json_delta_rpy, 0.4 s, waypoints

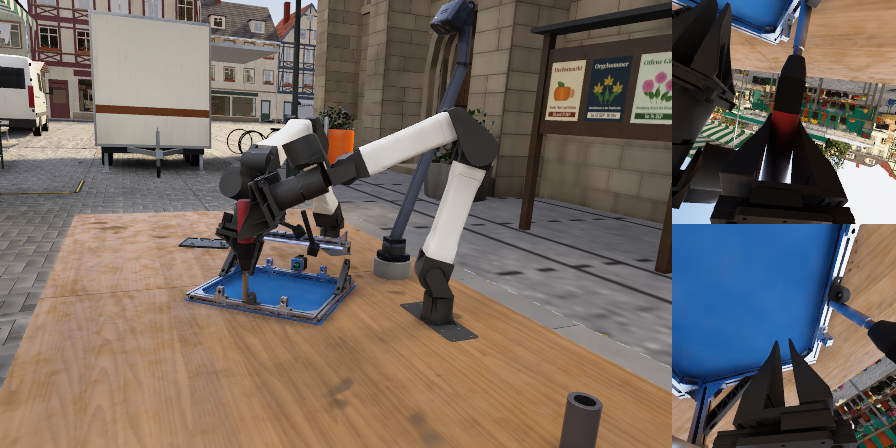R 398 50 58, 30 16 -94, 44 85 28, 13. L 431 135 163, 82 -37 -43, 41 91 0, 31. Camera 655 1112 408, -39 -90 -21, -92 39 5

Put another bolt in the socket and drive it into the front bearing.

{"right": {"position": {"x": 0.1, "y": 0.1, "z": 0.0}}, "left": {"position": {"x": 0.0, "y": 0.0, "z": -0.2}, "grip": 0.28}}
